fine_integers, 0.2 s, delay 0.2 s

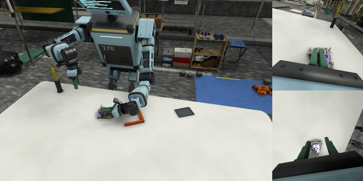R 540 -106 223, 0 0 -100, -95 -32 0, 48. L 562 67 61, -9 -94 -34, -100 9 0, 6. Base. Camera 1319 462 818, -79 -19 -59, -23 97 -1
54021,-10594,22272,-25531,18262,-32,4804,56242,6743,6087,13752,-15104,9704,593,0,0,0

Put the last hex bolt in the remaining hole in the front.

54026,-10590,22269,-25530,18261,-31,4804,56266,6736,5479,13747,-15102,9711,0,-8,-15,0
